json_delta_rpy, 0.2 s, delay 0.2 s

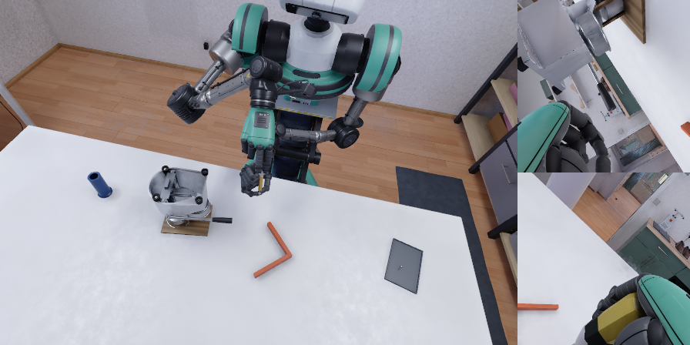R 482 -62 301, 16 0 -99, 98 14 15, 26, tips 15 23 124, 24 65 126, 7 64 125, -10 44 56, -22 42 51. L 489 -59 157, 85 49 -19, -50 87 4, 0, tips 17 -41 106, 19 -53 107, 7 -45 63, -10 -43 56, -22 -42 51. Base. Camera 925 -1 851, -60 -9 -80, -22 97 5

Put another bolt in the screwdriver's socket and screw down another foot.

{"right": {"position": {"x": 0.2, "y": 0.1, "z": -5.9}, "grip": 0.12}}
